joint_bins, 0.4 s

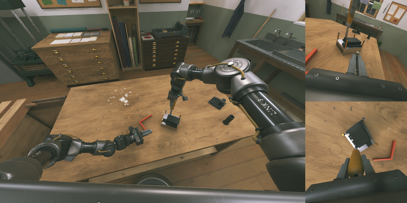R joints 92 6 -121 59 -63 16 99, 633 -134 215, 1 1 -100, -74 67 0, 34. L joints 37 33 -103 88 29 8 -129, 454 34 106, 47 -86 -18, -87 -49 9, 4. Torso joints 868. Base. Camera 128 3 801, 66 2 -75, 3 -100 0

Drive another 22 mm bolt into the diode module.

128 128 128 128 128 128 128 0 127 123 128 123 131 130 118 0 128 128 128 128
